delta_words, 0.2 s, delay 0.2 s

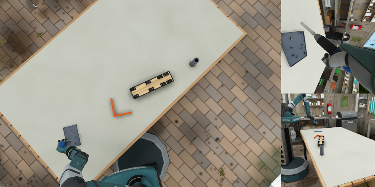R -467 1226 -137, -26 62 74, -91 9 -39, 0, tips 36 62 103, 20 35 71, 6 36 70. Base. Camera 1386, 1 99 11, 100 -1 0

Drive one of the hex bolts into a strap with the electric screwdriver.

R right 26 down 22 away 19 tipnear 13 cw 13 tipleft 2t498503499i502510486m501509482 B500500500
